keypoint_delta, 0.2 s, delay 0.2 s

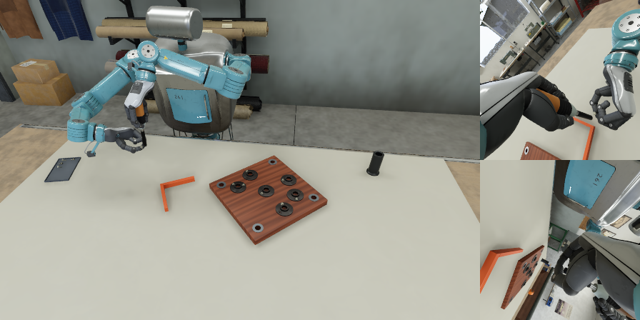R -370 627 851, 80 37 -47, 51 0 86, 0, tips 18 40 106, 19 53 108, 7 45 64. L -347 511 841, -1 100 0, 32 1 95, 20, tips 15 -22 125, 24 -59 126, 6 -55 126. Base. Camera 1550, -2 63 78, 100 3 0

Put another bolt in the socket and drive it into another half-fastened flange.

R500500500t500503499i501496497m500500500 L498499500495500486504500515t502486497i498511496m500502499
